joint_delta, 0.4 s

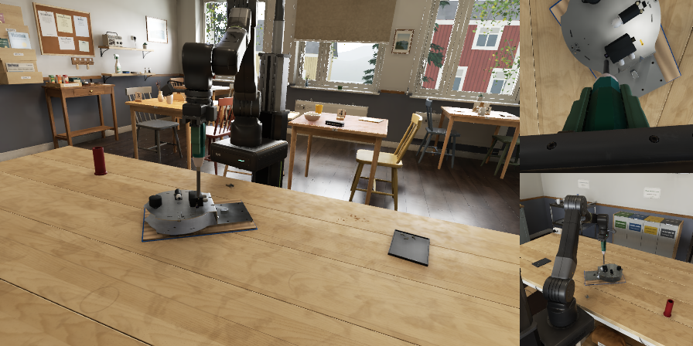R joints -30 46 62 -1 72 -85, 616 238 998, 0 -2 -100, -91 -41 1, 31. Torso joints 463. Base. Camera 1214 813 1227, -80 -50 -34, -55 84 5

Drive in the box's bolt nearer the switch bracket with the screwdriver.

R500500499500501499490 B500500500
